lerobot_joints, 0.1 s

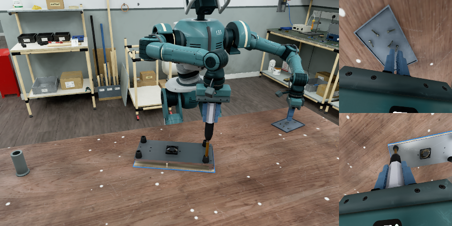R joints 98 25 -95 59 -83 92 55, 596 -188 230, 0 0 -100, -35 -94 0, 29. L joints 34 72 -51 108 -109 80 -89, 384 377 35, 0 -1 -100, -86 51 -1, 7. Torso joints 367. Base. Camera 1293 -551 656, -85 26 -47, 29 96 1
{"right_j1.pos": 98.4, "right_j2.pos": 24.5, "right_j3.pos": -95.2, "right_j4.pos": 58.9, "right_j5.pos": -82.7, "right_j6.pos": 92.3, "right_j7.pos": 54.6, "right_grip.pos": 27, "left_j1.pos": 34.4, "left_j2.pos": 71.8, "left_j3.pos": -50.9, "left_j4.pos": 107.8, "left_j5.pos": -108.6, "left_j6.pos": 80.4, "left_j7.pos": -88.6, "left_grip.pos": 6, "t1.pos": 367.5, "forward.pos": 0.0, "left.pos": 0.0, "turn_left.pos": 0.0}

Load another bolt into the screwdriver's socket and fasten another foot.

{"right_j1.pos": 98.0, "right_j2.pos": 24.3, "right_j3.pos": -95.4, "right_j4.pos": 58.8, "right_j5.pos": -82.8, "right_j6.pos": 92.0, "right_j7.pos": 54.6, "right_grip.pos": 0, "left_j1.pos": 34.5, "left_j2.pos": 71.7, "left_j3.pos": -50.9, "left_j4.pos": 107.7, "left_j5.pos": -108.6, "left_j6.pos": 80.5, "left_j7.pos": -88.6, "left_grip.pos": 8, "t1.pos": 367.2, "forward.pos": 0.0, "left.pos": 0.0, "turn_left.pos": 0.0}
